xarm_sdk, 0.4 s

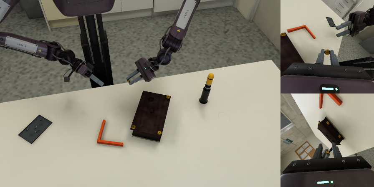R 322 4 200, 54 68 -50, -68 0 -73, 32. L 335 149 203, 0 -80 -59, -86 -30 41, 19. Base. Camera 1161 30 1100, -63 13 -77, 21 98 -1
right.set_servo_cartesian([322.0, 3.9, 200.2, -124.0, 27.7, -55.7])
right.set_gripper_position(248)
left.set_servo_cartesian([334.7, 149.3, 203.4, 145.3, -43.7, -45.0])
left.set_gripper_position(147)
base.move(0.0, 0.0, 0.0)

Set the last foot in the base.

right.set_servo_cartesian([335.0, -37.8, 199.2, -150.6, 17.4, -65.6])
left.set_servo_cartesian([330.9, 204.3, 173.8, 165.7, -20.5, -56.5])
left.set_gripper_position(0)
base.move(0.1, 0.1, 0.0)
